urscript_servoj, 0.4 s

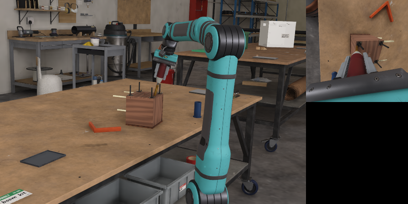R joints 42 -10 104 10 73 19, 485 -335 265, 28 -3 -96, 86 45 24, 35. Base. Camera -501 1337 555, 51 -83 -21, -85 -53 3
servoj([0.7378, -0.1792, 1.8170, 0.1799, 1.2827, 0.3349])
rq_move(174)
set_base([0.000, 0.000, 0.0000])

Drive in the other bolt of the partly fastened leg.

servoj([0.7907, -0.2302, 1.8924, 0.2937, 1.1737, 0.2413])
rq_move(255)
set_base([0.000, 0.000, 0.0002])
